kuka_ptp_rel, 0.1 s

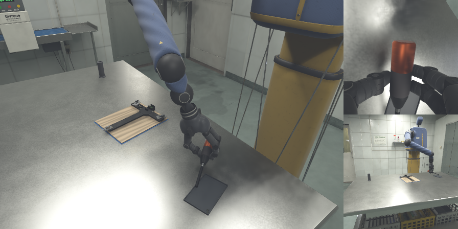R joints 69 21 -108 93 -57 0 34, 580 56 74, -28 25 -93, -51 78 37, 27, tips 0 -26 176, 15 23 177, -15 23 178. Torso joints 946. Base. Camera 1064 524 669, -48 -69 -54, -82 57 0

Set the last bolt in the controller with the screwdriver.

PTP_REL {A1 0.42, A2 -0.43, A3 -1.29, A4 1.48, A5 -0.11, A6 -4.07, A7 0.78}
GRIP(12.2)
